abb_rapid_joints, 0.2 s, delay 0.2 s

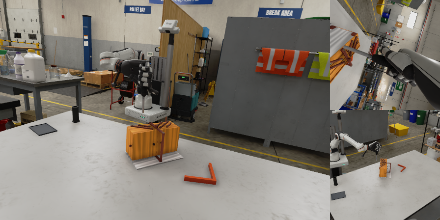R joints -22 36 62 -74 -89 38, 666 523 339, 47 82 -33, -84 53 11, 0, tips 92 136 113, 31 50 89, 8 54 78, -17 56 79, -41 61 67. Torso joints 356. Base. Camera 1332 1049 503, -81 -51 -30, -56 82 10
MoveAbsJ [-22.2,35.9,61.7,-73.8,-88.6,38.1], vmax, fine, tool0;
g_MoveTo 0.0;
Set_thumb [91.8,135.7,112.7];
Set_index [31.2,50.1,88.8];
Set_middle [7.8,53.6,78.0];
Set_ring [-16.8,55.7,79.1];
Set_little [-41.2,61.1,67.4];
Set_torso [356.5];
Set_base [0.0,0.0,0.0];

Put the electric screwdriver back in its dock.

MoveAbsJ [-14.3,31.9,66.9,-73.7,-95.9,40.1], vmax, fine, tool0;
Set_thumb [91.6,136.1,113.7];
Set_index [31.7,51.0,87.0];
Set_middle [7.5,55.9,77.6];
Set_ring [-16.9,58.0,76.5];
Set_little [-41.4,61.2,67.7];
Set_base [-0.1,0.1,0.0];
